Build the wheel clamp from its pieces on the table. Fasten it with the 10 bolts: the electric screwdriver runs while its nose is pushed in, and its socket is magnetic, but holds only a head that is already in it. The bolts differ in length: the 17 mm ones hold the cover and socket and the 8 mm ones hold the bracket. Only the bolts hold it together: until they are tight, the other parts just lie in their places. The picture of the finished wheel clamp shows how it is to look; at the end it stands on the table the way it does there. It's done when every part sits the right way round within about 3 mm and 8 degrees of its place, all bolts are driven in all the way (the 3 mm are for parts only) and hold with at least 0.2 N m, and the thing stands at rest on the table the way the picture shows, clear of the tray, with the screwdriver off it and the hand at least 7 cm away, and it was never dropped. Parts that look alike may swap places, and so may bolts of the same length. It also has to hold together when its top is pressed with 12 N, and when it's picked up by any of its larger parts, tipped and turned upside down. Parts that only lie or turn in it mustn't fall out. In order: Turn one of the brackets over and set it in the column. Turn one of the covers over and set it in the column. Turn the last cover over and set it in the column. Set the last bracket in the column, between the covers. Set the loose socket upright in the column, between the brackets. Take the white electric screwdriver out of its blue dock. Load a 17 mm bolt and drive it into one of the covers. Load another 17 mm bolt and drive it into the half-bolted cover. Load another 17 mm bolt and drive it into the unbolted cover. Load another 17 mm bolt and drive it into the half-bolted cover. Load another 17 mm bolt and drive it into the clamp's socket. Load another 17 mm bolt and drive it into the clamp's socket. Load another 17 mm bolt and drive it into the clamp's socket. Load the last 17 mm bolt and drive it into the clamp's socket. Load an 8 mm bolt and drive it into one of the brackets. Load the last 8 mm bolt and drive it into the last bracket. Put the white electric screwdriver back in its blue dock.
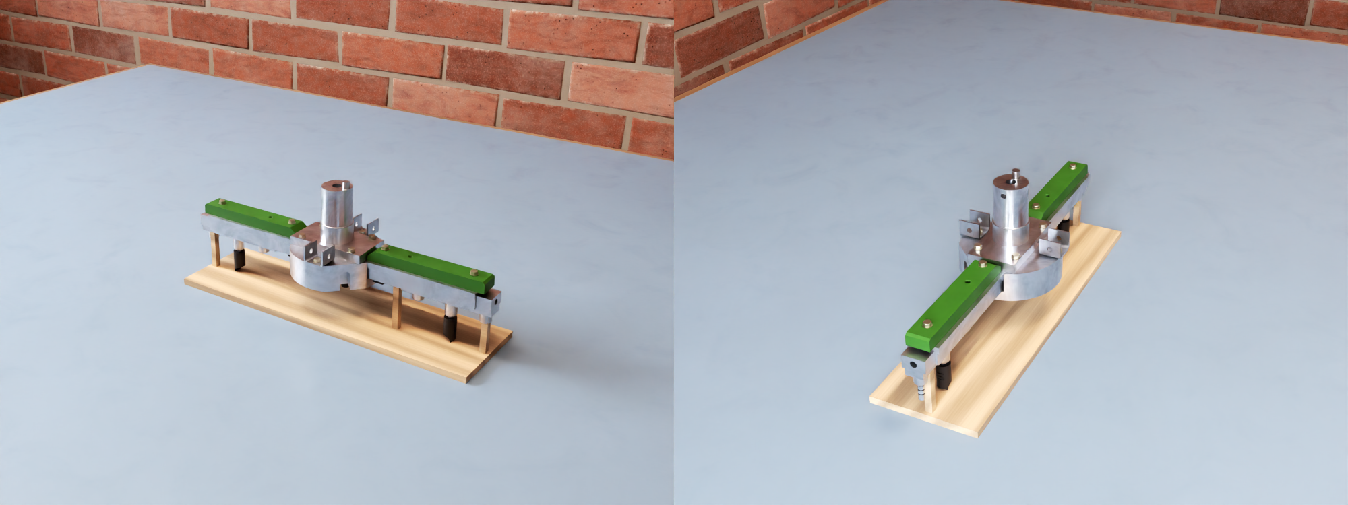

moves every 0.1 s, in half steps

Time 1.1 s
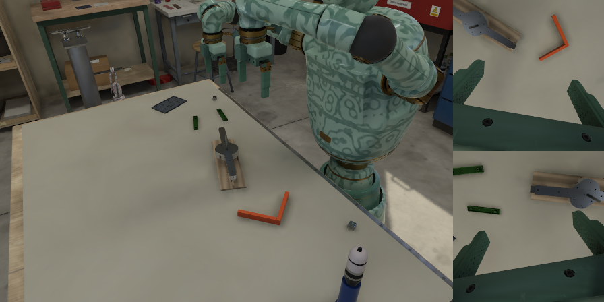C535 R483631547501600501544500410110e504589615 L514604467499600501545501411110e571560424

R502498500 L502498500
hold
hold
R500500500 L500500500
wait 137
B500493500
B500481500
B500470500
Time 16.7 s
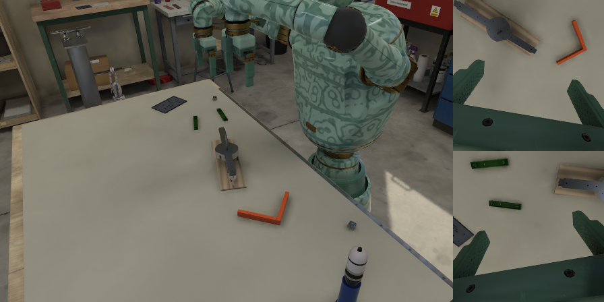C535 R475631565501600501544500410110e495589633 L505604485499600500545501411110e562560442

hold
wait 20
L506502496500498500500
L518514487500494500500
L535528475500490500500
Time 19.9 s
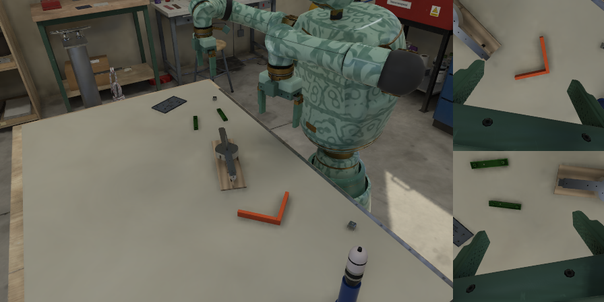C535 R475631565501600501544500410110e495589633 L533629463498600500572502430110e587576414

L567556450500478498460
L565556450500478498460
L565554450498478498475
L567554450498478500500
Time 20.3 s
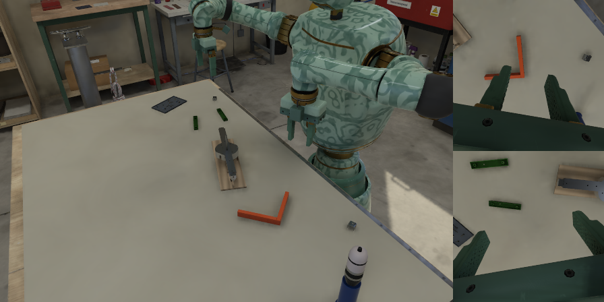C535 R475631565501600501544500410110e495589633 L547641451498600500582501443045e604586406

L567556450500480500500
L567556450500478498500
L565556450498478498500
L565556450498478500500
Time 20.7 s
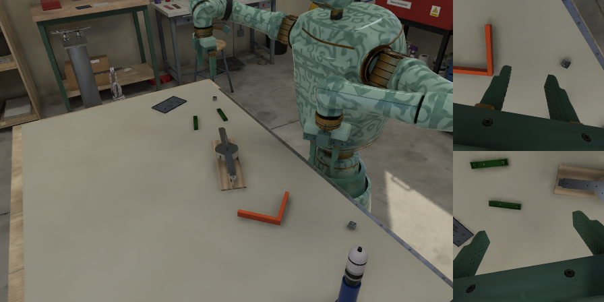C535 R475631565501600501544500410110e495589633 L562654440499600500591501458045e625596405

L565556452498478500500
L565554452498478500500
L561552454500480498500
L557548456500482498500
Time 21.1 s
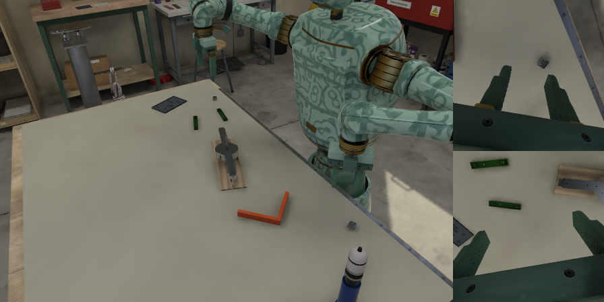C535 R475631565501600501544500410110e495589633 L576666430499600500596501473045e646605411

L543536465498486500500
L529522479498490500500
L514510490
hold
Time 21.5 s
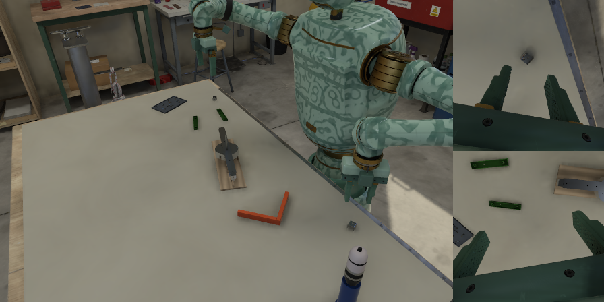C535 R475631565501600501544500410110e495589633 L582672425499600499598501480045e654608415

hold
hold
hold
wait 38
L500502500504492504500e512512508
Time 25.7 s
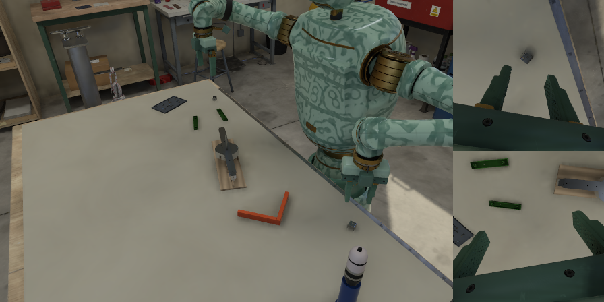C535 R475631565501600501544500410110e495589633 L582672424499600499598501480045e654608415

L502504498512482512500
L502508498519468519500
L502510498525454523489
L502510498529446521500e549538547
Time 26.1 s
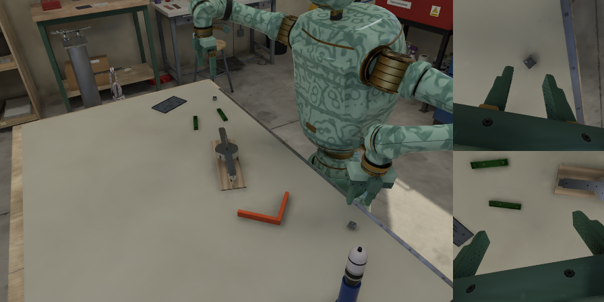C535 R475630565501600501544500410110e495590633 L583674424485598511599514505034e662613422

L504508496532444517500
L504508498532442511500
L504508498532440505500e521534533
L502506496532440499500
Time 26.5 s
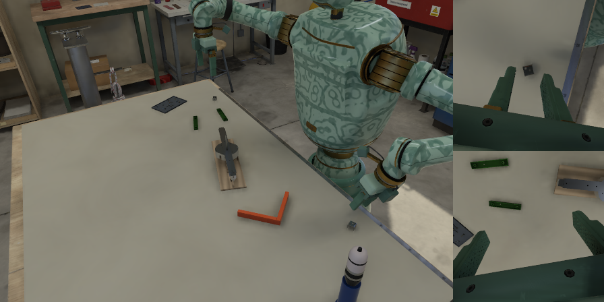C535 R475631565501600501544500410110e495589633 L583676423469592524585515550034e669621430

L504504496532440497500e511530524
L504504496532442495500
L504506498532442491500e505528522
L502506496534442489500
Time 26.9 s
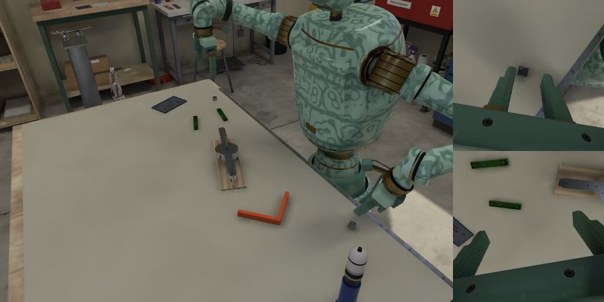C535 R475630565501600501544500410110e495589633 L584677423462587530554495584034e671627435

L504504498534444489500
L504504498534444485500e502524514
L502504496534444485500
L502504496534446483500
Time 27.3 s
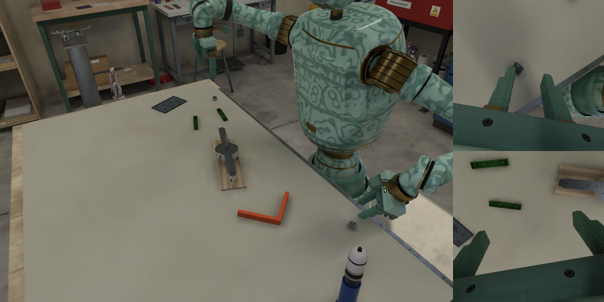C535 R475631565501600501544500410110e495590633 L585678422456583535513467594034e672632438

L504502498534446483500e498518512
L504502498537446481500
L502504496537446481500e498520512
L502504496537448479500
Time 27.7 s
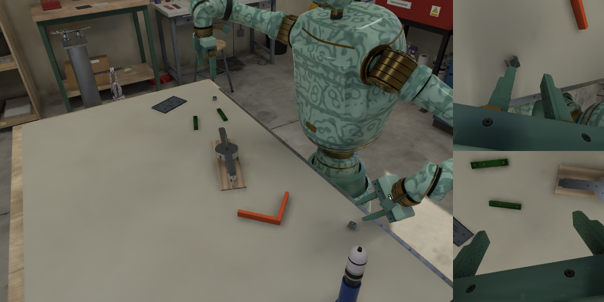C535 R475631565501600501544500410110e495589633 L585679421452579539470444577034e672635441

L504504498537448477500e496518510
L504504498537448477500
L504504498537448477500
L502504498537450477500e496518508
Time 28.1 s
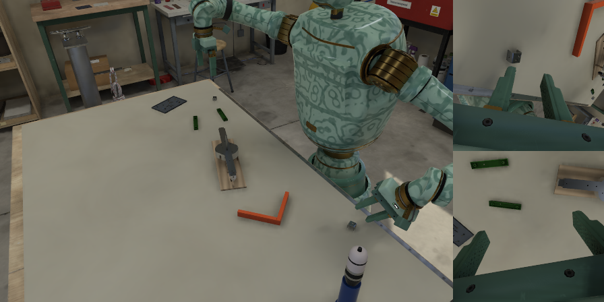C535 R475631565501600501544500410110e495589633 L586680421450576541436435541034e671638443

L502502496539450477500
L502502496539448475500e502496500
L504502498537450475500
L504504500537450475500
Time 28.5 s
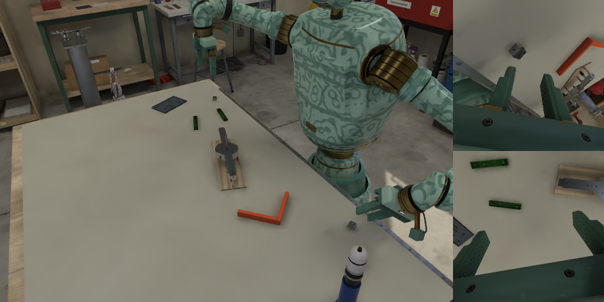C535 R475630565501600501544500410110e495589633 L586680420448573543417444494034e671639444

L504504498539450473500
L502504496539452473500
L502502498539452473500e502494496
L504502498539452473500
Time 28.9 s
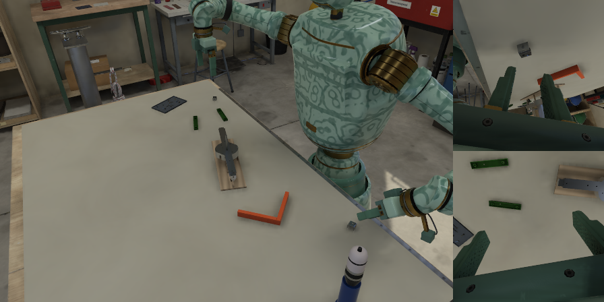C535 R475631565501600501544500410110e495589633 L587681419446571545419470450034e671640444

L504502498539452473500
L498512500533458477500
L492528506525468483500e498506502
L490536508514480490500
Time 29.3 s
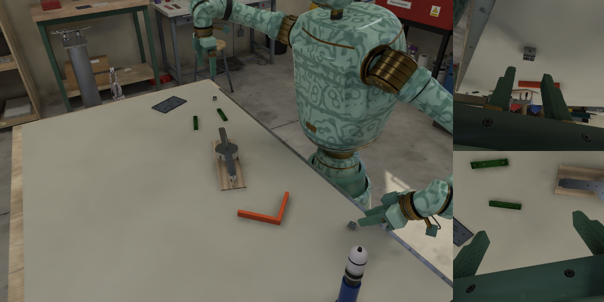C535 R475631565501600501544500410110e495589633 L586684420444570545436498423034e671641444

L490536508506492496500
L492524506
L498510504
hold
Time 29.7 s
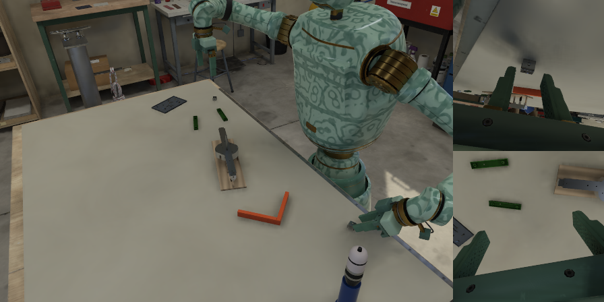C535 R475631565501600501544500410110e495589633 L584690421444569545439502421034e670642444

hold
hold
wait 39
Le506478486
Le513450472
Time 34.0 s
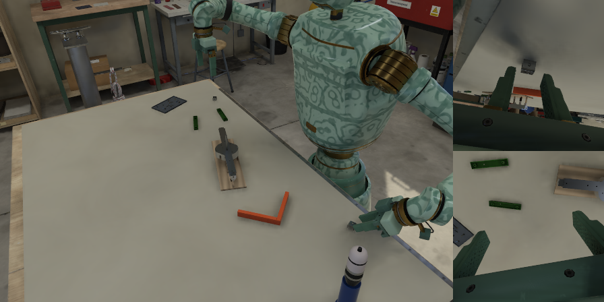C535 R475631565501600501544500410110e495590633 L584690421444570545439502421034e670641443

Le511436464
Le507434464
Le501436464
Le497438464
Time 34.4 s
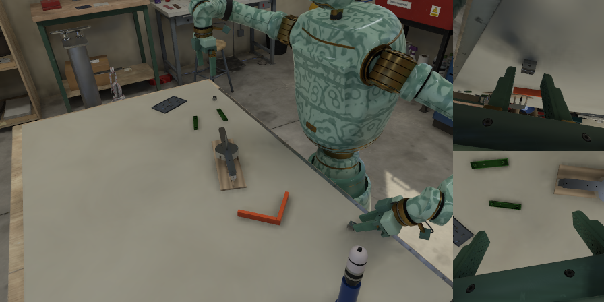C535 R475631565501600501544500410110e495589633 L584690421444570545439502421034e672627435

Le491440466
Le489446470
hold
hold
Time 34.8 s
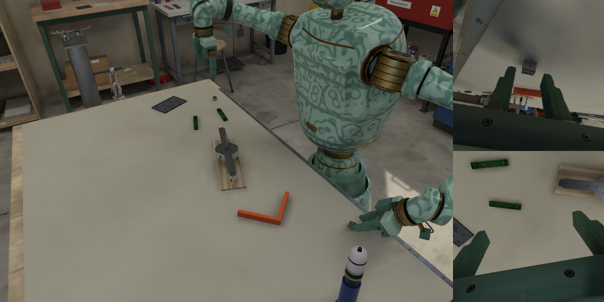C535 R475631565501600501544500410110e495590633 L585690421444570545439502421034e670616429

hold
hold
hold
hold
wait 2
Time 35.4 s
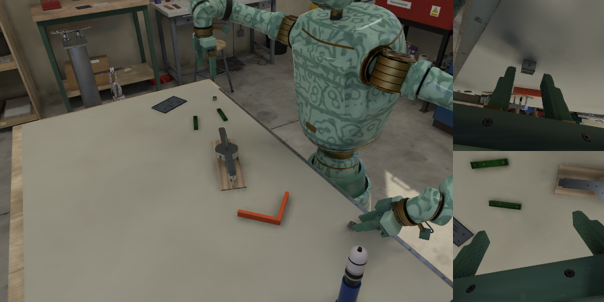C535 R475631565501600501544500410110e495589633 L584690421444569545439502421034e670616430

hold
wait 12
L498502502e496492494
L494510506
L490516510e486492484
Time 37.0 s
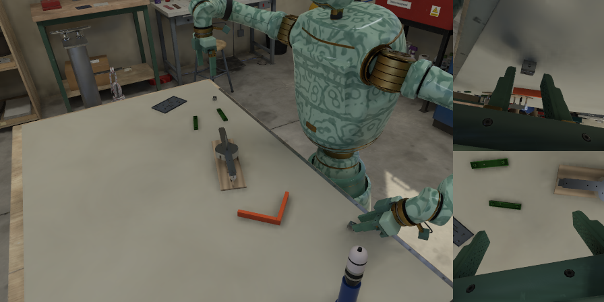C535 R475630565501600501544500410110e495589633 L584691421444569545439502421034e669615428

L488516510498500498500
L490512510
L496506506
hold
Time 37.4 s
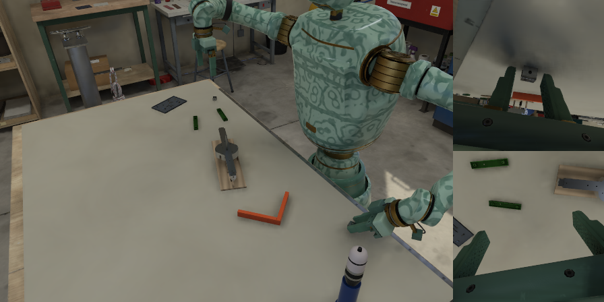C535 R475631565501600501544500410110e495590633 L582694423444570544439502421034e667615426

hold
L500500498500500500466
hold
hold
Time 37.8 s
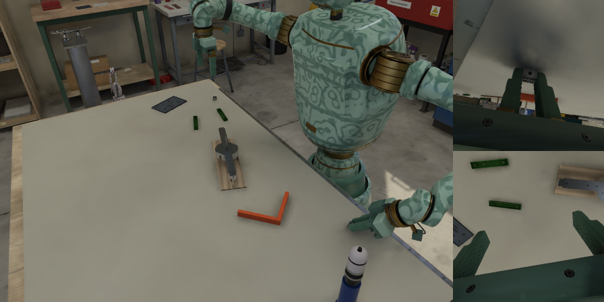C535 R475631565501600501544500410110e495590633 L582694423444570544439502421017e667615426

hold
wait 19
L502486502e502488500
L502464502
L494460498488504508500e514478510
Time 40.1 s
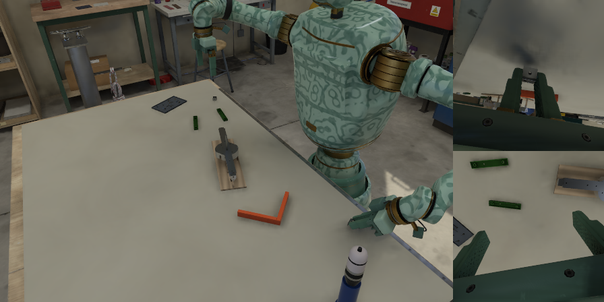C535 R475630565501600501544500410110e495589633 L582690423444570544439502421017e668612426

Re498506500 L482468491467508517500
L476482487453514523500e517500519
L476496485449522525500
L478500487447530525500
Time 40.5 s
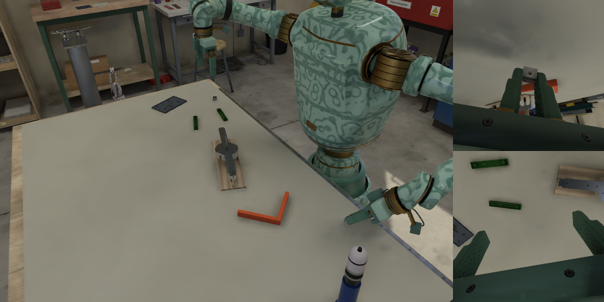C535 R474631565501600501544500410110e495589633 L577686421437572529433469433017e671612430

L484502490445534522500
L484502492445538518500
L484502494448538515500e500508502
L486502494450540515500
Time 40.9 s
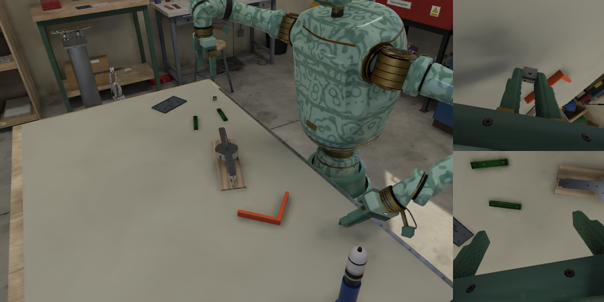C535 R475631565501600501544500410110e495589633 L574687419433572518426439472017e671613430

L488502494450540513500e490488488
L490502494450540511500e483468475
Re498504500 L492502496450542511500e481468475
L492502496450544509500
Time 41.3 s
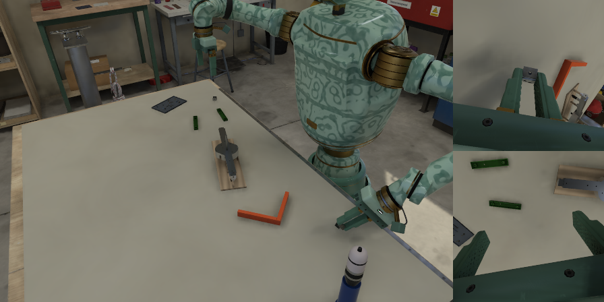C535 R475630565501600501544500410110e495589633 L571687418431572511431430521017e668608426

L488502496450544507500e484488486
L490500496452544509500
L494502498452544507500
L492500496450544507500
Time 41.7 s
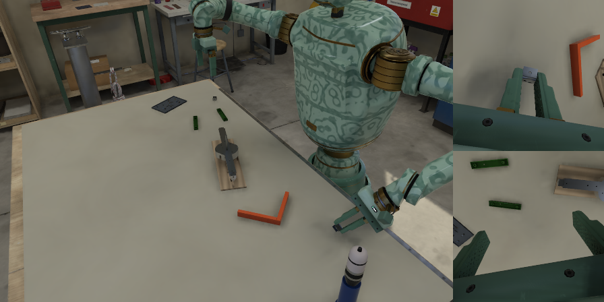C535 R475630565501600501544500410110e495590633 L569688417430571508450444566017e666607424

L490500498452544507500
L492502498452544505500
L494502496452544505500
L492500496452544505500
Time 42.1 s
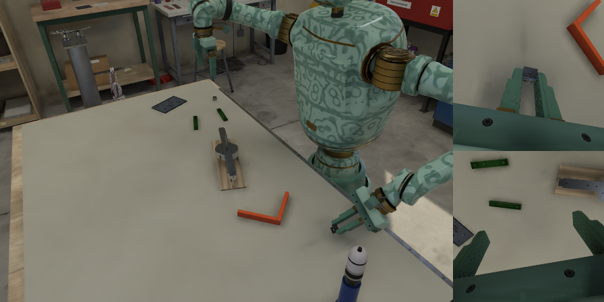C535 R475631565501600501544500410110e495590633 L567689416429571505480473594017e663606422

L492502498454542503500e494502496
Re500498500 L496510500466532503500
L498522498482518501500e484504490
L500520498492506500500
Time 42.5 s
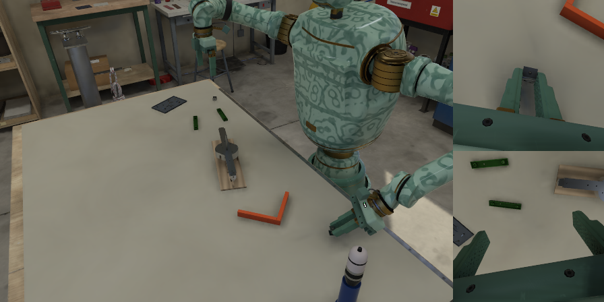C535 R475630565501600501544500410110e495590633 L566691415429570504504498600017e661606420

L500510500498502500500
hold
L502500500500500500500
L502500500
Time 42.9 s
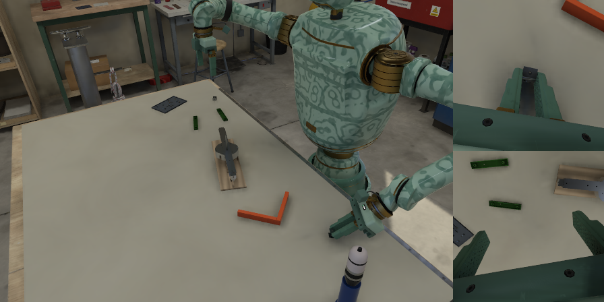C535 R475631565501600501544500410110e495590633 L566693415429570504505499600017e660607419

hold
hold
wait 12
L500500500
L502504500
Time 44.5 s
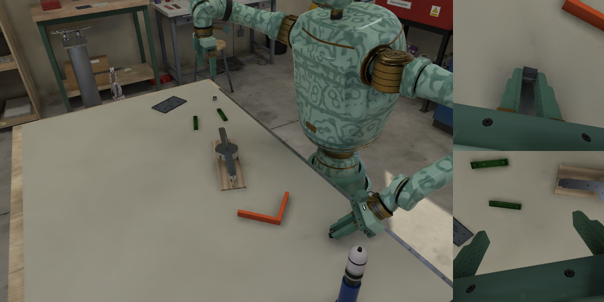C535 R475631565501600501544500410110e495590633 L566693415429570504504499600017e660607419

L502508500
hold
hold
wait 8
L500500500500500500515
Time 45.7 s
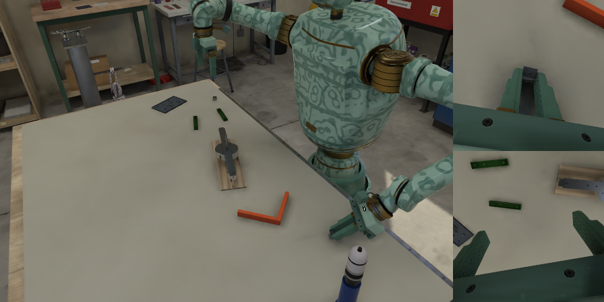C535 R475631565501600501544500410110e495590633 L566694415429570504504499600017e659607419

hold
hold
hold
L504494500
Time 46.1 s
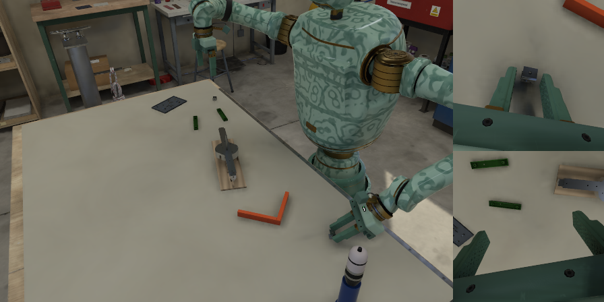C535 R475631565501600501544500410110e495590633 L566694415429570504505499600032e659607419

L512476498e516486510
L516464500500502494500
L508470504501502482500
L500486502499500472500e486482490
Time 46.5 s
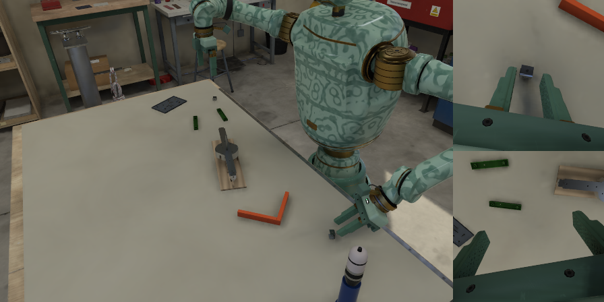C535 R475631565501600501544500410110e495589633 L569688416435576504505499600032e662603421

L494488498497500468505
L494490498497500458500
L492494500496500444500
L488496500494500434497e409524449
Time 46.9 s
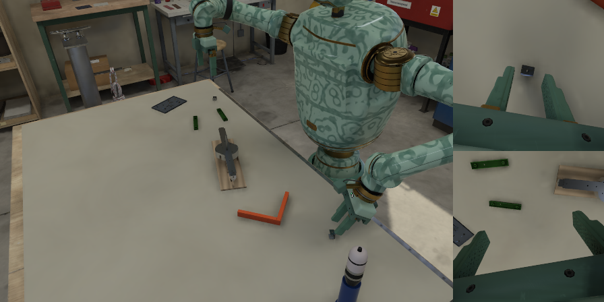C535 R475630565501600501544500410110e495589633 L567686415466594502505500600036e654603415

L484494500496500432500
L484490500496500432500
L486488504496500432500e363522462
L488488504496502432500
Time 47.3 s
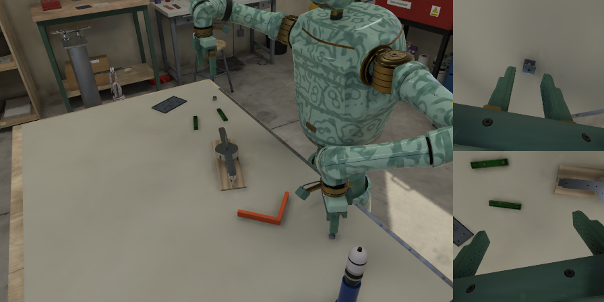C535 R475631565501600501544500410110e495590633 L564684415515599499505501600034e628608405

L486486504496502432500
L484482504496502432500
L486482504496502432500
L488496504496500444500
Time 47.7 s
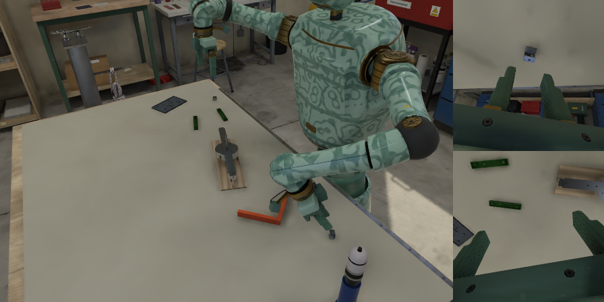C535 R475631565501600501544500410110e495590633 L561681416560580496506501600034e597609406

L494518502495500460500
L502534500499502478500
L506536498500502492500
L506526500
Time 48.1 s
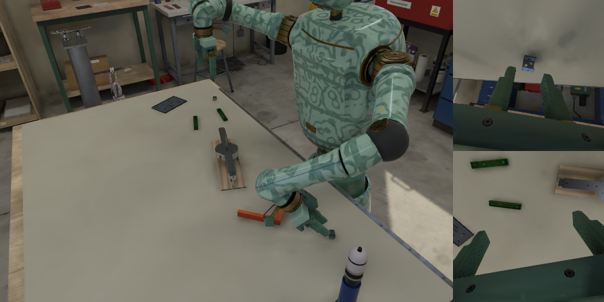C535 R475631565501600501544500410110e495590633 L561688416571570495507501600034e584612410

L502512500
L500502500
hold
hold
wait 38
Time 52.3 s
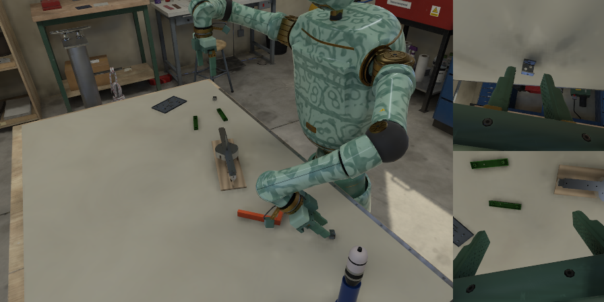C535 R475631565501600501544500410110e495590633 L561689416571570495507501600034e584613410

L504502500
L512512500498498500500
L522520499498496500500
L522520499
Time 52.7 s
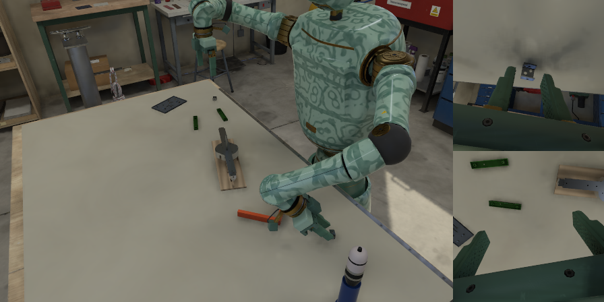C535 R475631565501600501544500410110e495590633 L564692415571570495505502600034e586615410

L518516501
L510508500
hold
hold
L500498500500500500466
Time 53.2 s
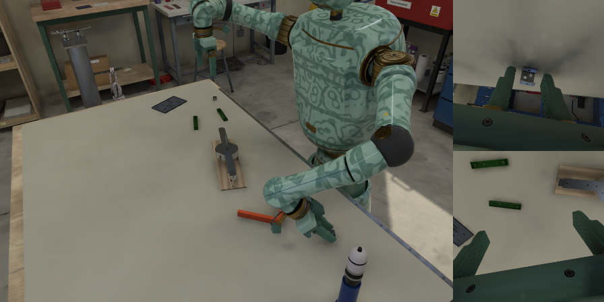C535 R475631565501600501544500410110e495590633 L565694415571570495505502600034e587616409

hold
hold
hold
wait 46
R500506502500506500500 L502490502
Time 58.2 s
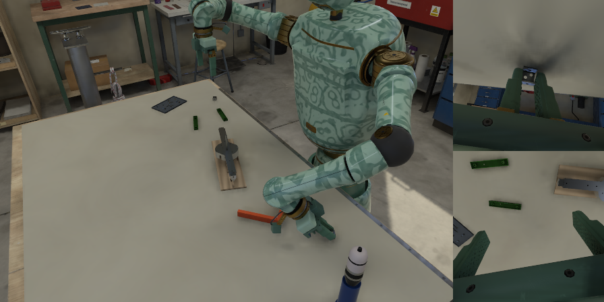C535 R475631565501600501544500410110e495590633 L565693415571570495505502600017e587616409

R496518504498520500500 L500468502502500500500
R490534508494534498500 L490454516510504504500
R484548510492548498500 L471452543524508511500
R482552509494552498460 L454460567536514515500
